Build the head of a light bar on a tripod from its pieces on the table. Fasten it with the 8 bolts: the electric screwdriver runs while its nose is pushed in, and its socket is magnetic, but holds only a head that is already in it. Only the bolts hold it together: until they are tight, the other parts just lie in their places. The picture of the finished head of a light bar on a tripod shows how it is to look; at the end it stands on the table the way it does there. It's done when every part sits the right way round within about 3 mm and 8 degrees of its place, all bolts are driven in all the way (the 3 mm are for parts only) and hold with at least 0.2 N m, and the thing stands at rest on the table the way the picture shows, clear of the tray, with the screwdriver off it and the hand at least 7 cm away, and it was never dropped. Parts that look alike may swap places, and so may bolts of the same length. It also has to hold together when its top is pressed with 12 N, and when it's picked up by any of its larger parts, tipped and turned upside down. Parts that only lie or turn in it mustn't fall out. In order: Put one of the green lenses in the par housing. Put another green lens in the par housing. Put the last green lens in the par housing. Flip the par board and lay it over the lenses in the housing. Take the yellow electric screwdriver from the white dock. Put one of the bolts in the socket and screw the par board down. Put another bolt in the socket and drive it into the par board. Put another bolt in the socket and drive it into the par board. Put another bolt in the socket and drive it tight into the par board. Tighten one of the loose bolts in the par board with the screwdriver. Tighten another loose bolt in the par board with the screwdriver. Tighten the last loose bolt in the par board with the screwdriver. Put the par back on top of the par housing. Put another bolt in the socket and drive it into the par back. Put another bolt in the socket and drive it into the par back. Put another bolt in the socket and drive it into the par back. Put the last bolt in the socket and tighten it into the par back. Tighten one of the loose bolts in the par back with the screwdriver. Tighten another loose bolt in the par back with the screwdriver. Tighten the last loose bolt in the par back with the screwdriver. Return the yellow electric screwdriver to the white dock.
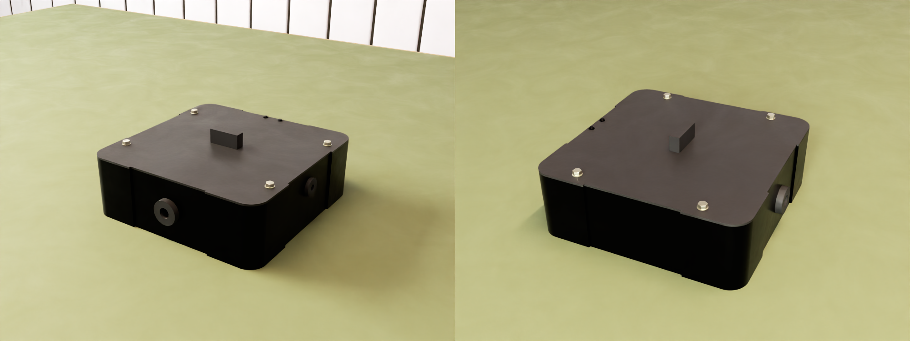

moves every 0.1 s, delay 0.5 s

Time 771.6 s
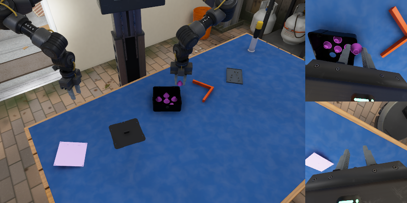C544 R399687460500600500530500595038e349587474 L528697488500600501600500490032e573604513

L485506486
L491503491
hold
L499500499
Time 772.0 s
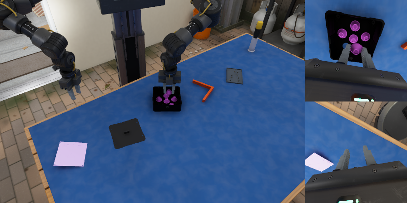C544 R399687460500600500530500595038e349587474 L513699474499600501600501491032e555606506

hold
hold
hold
hold
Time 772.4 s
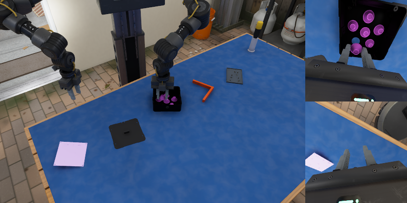C544 R399687460500600500530500595038e349587474 L507702469500600500600500491032e548606504

hold
hold
hold
hold
